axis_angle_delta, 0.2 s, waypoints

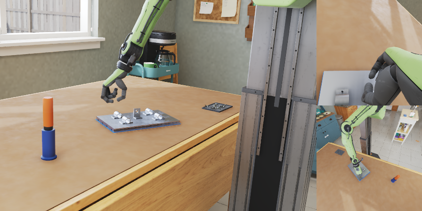R 91 -593 85, -1 28 -96, 57 -79 -23, 4, tips 18 33 106, 18 61 108, 7 43 74, -10 40 66. Base. Camera 1229 350 466, -81 -53 -25, -56 83 5

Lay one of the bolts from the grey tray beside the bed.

position: -0.1 0.0 0.0; thumb: 0.0 0.1 0.0; index: 0.0 -0.1 0.0; middle: 0.0 0.0 0.0; ring: 0.0 0.0 0.0
base: 0.7 0.0 0.0
